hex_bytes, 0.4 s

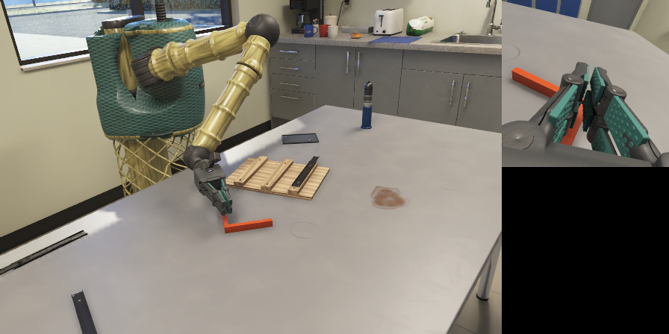R -105 545 945, 41 24 -88, -91 0 -42, 7. Base. Camera 1374, -3 42 91, 100 6 0

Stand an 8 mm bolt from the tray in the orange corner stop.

7DE7F7868800800800F29800800800
